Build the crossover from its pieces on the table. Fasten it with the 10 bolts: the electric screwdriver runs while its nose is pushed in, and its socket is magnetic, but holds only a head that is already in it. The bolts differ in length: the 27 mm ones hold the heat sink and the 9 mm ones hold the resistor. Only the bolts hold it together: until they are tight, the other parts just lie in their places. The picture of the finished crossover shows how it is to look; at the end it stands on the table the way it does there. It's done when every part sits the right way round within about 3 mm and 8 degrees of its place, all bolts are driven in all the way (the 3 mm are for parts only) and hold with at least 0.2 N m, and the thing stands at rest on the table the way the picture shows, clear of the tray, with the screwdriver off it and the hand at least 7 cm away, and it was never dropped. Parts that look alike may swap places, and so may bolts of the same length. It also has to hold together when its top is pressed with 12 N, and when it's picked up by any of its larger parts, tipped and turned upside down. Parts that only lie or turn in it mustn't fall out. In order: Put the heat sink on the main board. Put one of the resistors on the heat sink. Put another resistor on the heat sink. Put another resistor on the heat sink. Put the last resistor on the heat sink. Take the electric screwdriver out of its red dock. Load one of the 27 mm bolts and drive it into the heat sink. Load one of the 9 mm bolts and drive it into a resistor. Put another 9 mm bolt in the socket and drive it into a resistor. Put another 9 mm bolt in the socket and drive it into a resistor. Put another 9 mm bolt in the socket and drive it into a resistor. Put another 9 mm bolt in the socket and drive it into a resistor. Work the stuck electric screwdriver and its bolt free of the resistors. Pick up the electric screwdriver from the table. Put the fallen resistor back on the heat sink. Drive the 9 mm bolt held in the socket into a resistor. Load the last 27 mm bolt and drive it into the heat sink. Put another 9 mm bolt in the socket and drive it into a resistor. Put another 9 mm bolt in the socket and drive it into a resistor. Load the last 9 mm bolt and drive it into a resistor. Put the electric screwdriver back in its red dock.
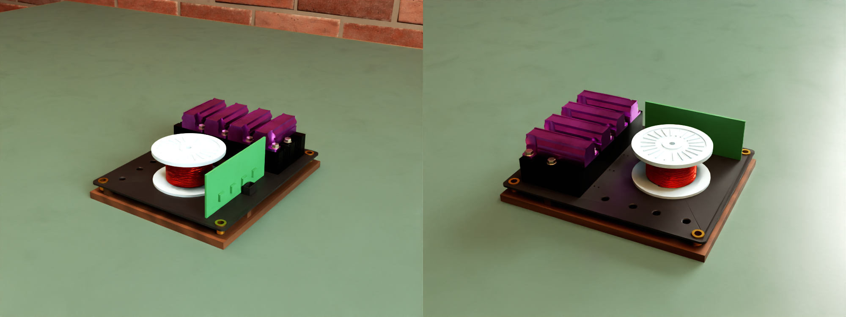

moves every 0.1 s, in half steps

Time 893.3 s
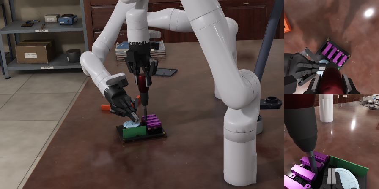C522 R482676640554547430421499439000e479600752 L491642642503600503578499437037e521525579

hold
hold
hold
hold
hold
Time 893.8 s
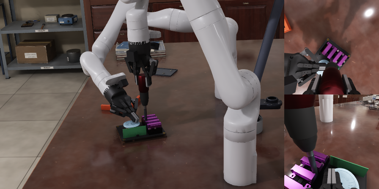C522 R482676640554547430421499439000e479600752 L491642642503600503578499437037e521525579

hold
hold
hold
hold
hold
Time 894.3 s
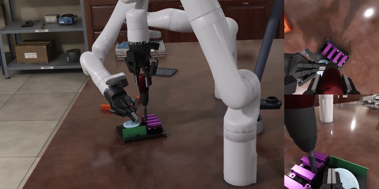C522 R482676640554547430421499439000e479600752 L491642642503600503578499437037e521525579

hold
hold
hold
hold
hold
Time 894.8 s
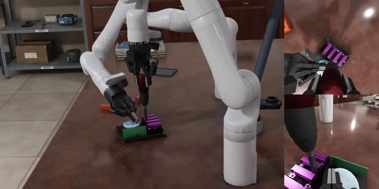C522 R482676640554547430421499439000e479600752 L491642642503600503578499437037e521525579

hold
hold
hold
hold
hold
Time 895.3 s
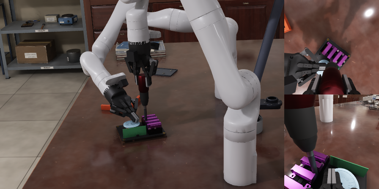C522 R482676640554547430421499439000e479600752 L491642642503600503578499437037e521525579

hold
hold
hold
hold
hold
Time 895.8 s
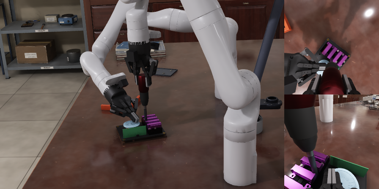C522 R482676640554547430421499439000e479600752 L491642642503600503578499437037e521525579

hold
hold
hold
hold
hold
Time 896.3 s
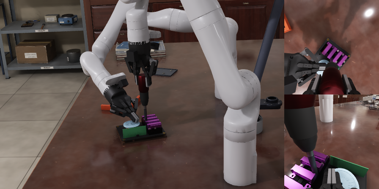C522 R482676640554547430421499439000e479600752 L491642642503600503578499437037e521525579

hold
hold
hold
hold
hold
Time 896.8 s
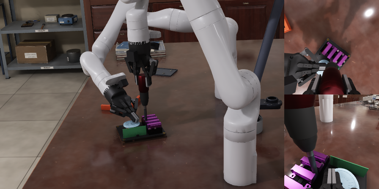C522 R482676640554547430421499439000e479600752 L491642642503600503578499437037e521525579

hold
hold
hold
hold
hold
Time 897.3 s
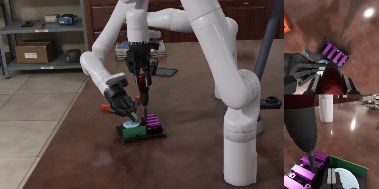C522 R482676640554547430421499439000e479600752 L491642642503600503578499437037e521525579

hold
hold
hold
hold
hold
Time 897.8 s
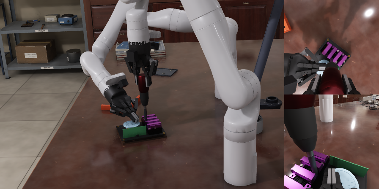C522 R482676640554547430421499439000e479600752 L491642642503600503578499437037e521525579

hold
hold
hold
hold
hold
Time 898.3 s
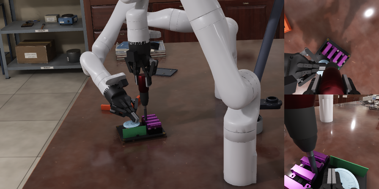C522 R482676640554547430421499439000e479600752 L491642642503600503578499437037e521525579

hold
hold
hold
hold
hold
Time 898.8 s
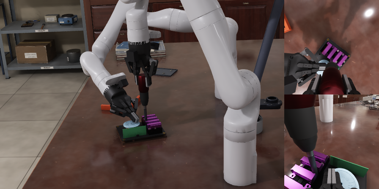C522 R482676640554547430421499439000e479600752 L491642642503600503578499437037e521525579

hold
hold
hold
hold
hold
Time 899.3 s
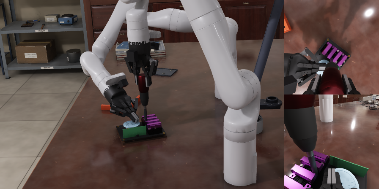C522 R482676640554547430421499439000e479600752 L491642642503600503578499437037e521525579

hold
hold
hold
hold
hold
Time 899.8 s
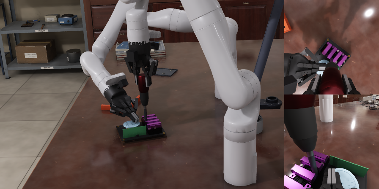C522 R482676640554547430421499439000e479600752 L491642642503600503578499437037e521525579

hold
hold
hold
hold
hold
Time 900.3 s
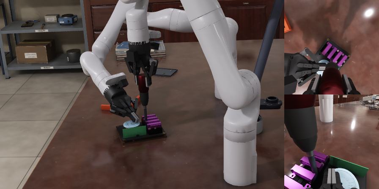C522 R482676640554547430421499439000e479600752 L491642642503600503578499437037e521525579

hold
hold
hold
hold
hold
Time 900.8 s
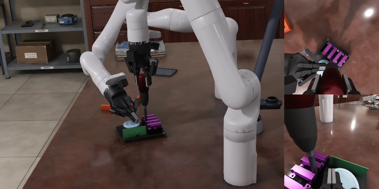C522 R482676640554547430421499439000e479600752 L491642642503600503578499437037e521525579

hold
hold
hold
hold
hold
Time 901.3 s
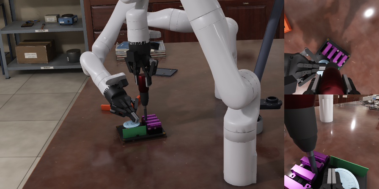C522 R482676640554547430421499439000e479600752 L491642642503600503578499437037e521525579

hold
hold
hold
hold
hold
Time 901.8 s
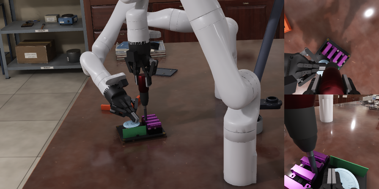C522 R482676640554547430421499439000e479600752 L491642642503600503578499437037e521525579

hold
hold
hold
hold
hold
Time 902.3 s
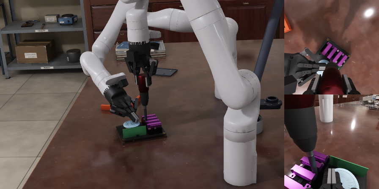C522 R482676640554547430421499439000e479600752 L491642642503600503578499437037e521525579

hold
hold
hold
hold
hold
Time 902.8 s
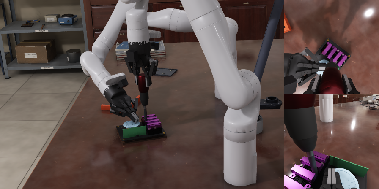C522 R482676640554547430421499439000e479600752 L491642642503600503578499437037e521525579

hold
hold
hold
hold
hold
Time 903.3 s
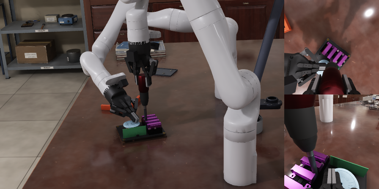C522 R482676640554547430421499439000e479600752 L491642642503600503578499437037e521525579

hold
hold
hold
hold
hold
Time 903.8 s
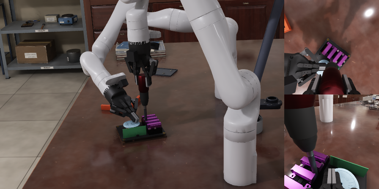C522 R482676640554547430421499439000e479600752 L491642642503600503578499437037e521525579

hold
hold
hold
hold
hold
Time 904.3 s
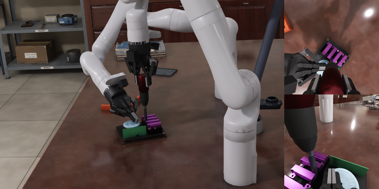C522 R482676640554547430421499439000e479600752 L491642642503600503578499437037e521525579

hold
hold
hold
hold
hold
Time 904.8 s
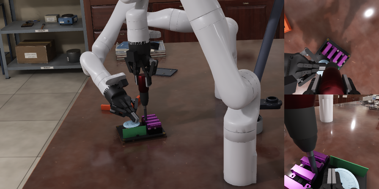C522 R482676640554547430421499439000e479600752 L491642642503600503578499437037e521525579

hold
hold
hold
hold
hold
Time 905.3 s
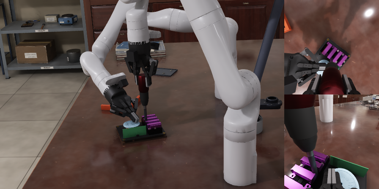C522 R482676640554547430421499439000e479600752 L491642642503600503578499437037e521525579

hold
hold
hold
hold
hold
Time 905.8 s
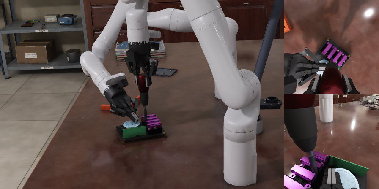C522 R482676640554547430421499439000e479600752 L491642642503600503578499437037e521525579

hold
hold
hold
hold
hold
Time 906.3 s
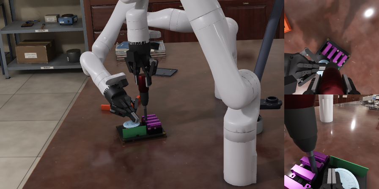C522 R482676640554547430421499439000e479600752 L491642642503600503578499437037e521525579

hold
hold
hold
hold
hold
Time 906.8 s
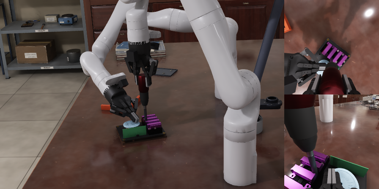C522 R482676640554547430421499439000e479600752 L491642642503600503578499437037e521525579

hold
hold
hold
hold
hold
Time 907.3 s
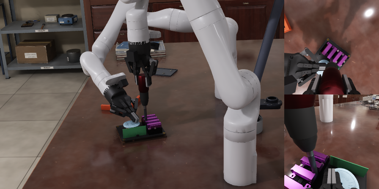C522 R482676640554547430421499439000e479600752 L491642642503600503578499437037e521525579

hold
hold
hold
hold
hold
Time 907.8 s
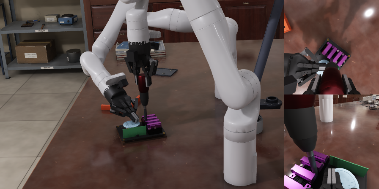C522 R482676640554547430421499439000e479600752 L491642642503600503578499437037e521525579

hold
hold
hold
hold
hold
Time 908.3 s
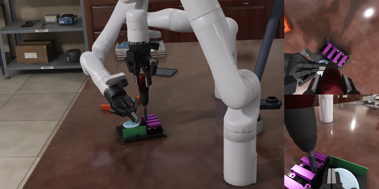C522 R482676640553547430421499439000e479600752 L491642642503600503578499437037e521525579

hold
hold
hold
hold
hold
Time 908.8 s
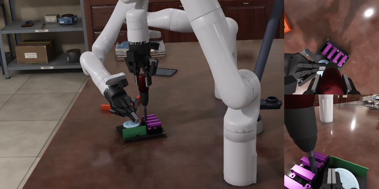C522 R482676640553547430421499439000e479600752 L491642642503600503578499437037e521525579

hold
hold
hold
hold
hold
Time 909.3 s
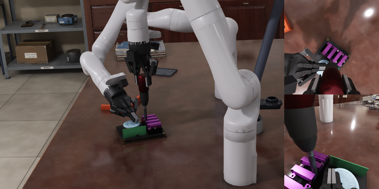C522 R482676640553547430421499439000e479600752 L491642642503600503578499437037e521525579

hold
hold
hold
hold
hold
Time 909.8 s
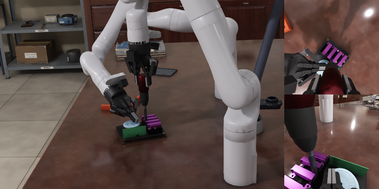C522 R482676640553547430421499439000e479600752 L491642642503600503578499437037e521525579

hold
hold
hold
hold
hold
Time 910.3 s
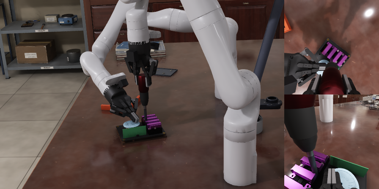C522 R482676640553547430421499439000e479600752 L491642642503600503578499437037e521525579

hold
hold
hold
hold
hold
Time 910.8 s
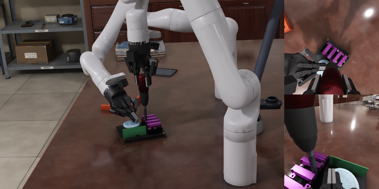C522 R482676640553547430421499439000e479600752 L491642642503600503578499437037e521525579

hold
hold
hold
hold
hold
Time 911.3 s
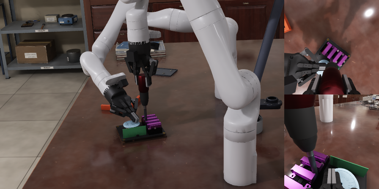C522 R482676640553547430421499439000e479600752 L491642642503600503578499437037e521525579

hold
hold
hold
hold
hold
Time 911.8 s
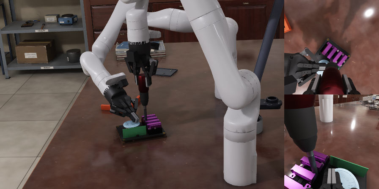C522 R482676640553547430421499439000e479600752 L491642642503600503578499437037e521525579

hold
hold
hold
hold
hold
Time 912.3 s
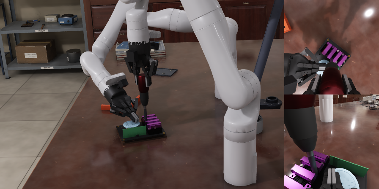C522 R482676640553547430421499439000e479600752 L491642642503600503578499437037e521525579

hold
hold
hold
hold
hold
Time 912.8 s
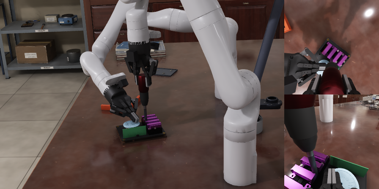C522 R482676640553547430421499439000e479600752 L491642642503600503578499437037e521525579

hold
hold
hold
hold
hold
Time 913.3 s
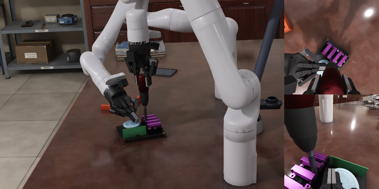C522 R482676640553547430421499439000e479600752 L491642642503600503578499437037e521525579

hold
hold
hold
hold
hold
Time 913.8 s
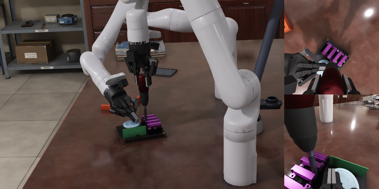C522 R482676640553547430421499439000e479600752 L491642642503600503578499437037e521525579

hold
hold
hold
hold
hold
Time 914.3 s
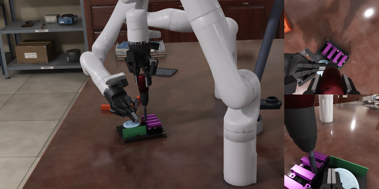C522 R482676640553547430421499439000e479600752 L491642642503600503578499437037e521525579

hold
hold
hold
hold
hold
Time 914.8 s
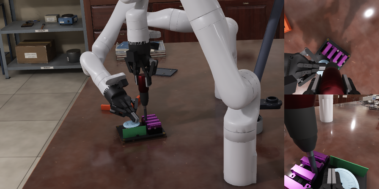C522 R482676640553547430421499439000e479600752 L491642642504600503578499437037e521525579

hold
hold
hold
hold
hold
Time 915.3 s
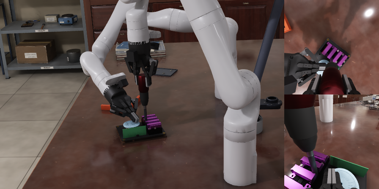C522 R482676640553547430421499439000e479600752 L491642642503600503578499437037e521525579

hold
hold
hold
hold
hold
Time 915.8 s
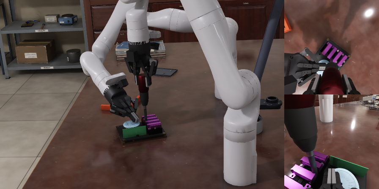C522 R482676640553547430421499439000e479600752 L491642642503600503578499437037e521525579

hold
hold
hold
hold
hold
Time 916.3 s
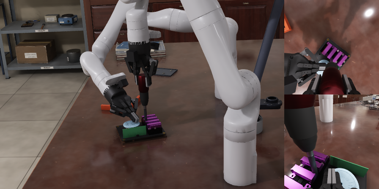C522 R482676640553547430421499439000e479600752 L491642642503600503578499437037e521525579

hold
hold
hold
hold
hold
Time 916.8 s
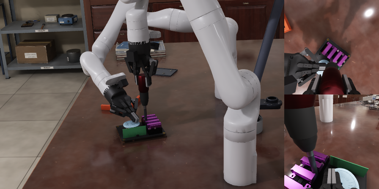C522 R482676640553547430421499439000e479600752 L491642642503600503578499437037e521525579

hold
hold
hold
hold
hold
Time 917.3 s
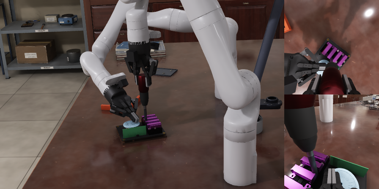C522 R482676640553547430421499439000e479600752 L491642642503600503578499437037e521525579

hold
hold
hold
hold
hold
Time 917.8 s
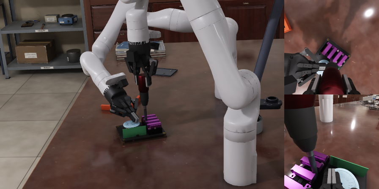C522 R482676640553547430421499439000e479600752 L491642642503600503578499437037e521525579

hold
hold
hold
hold
hold
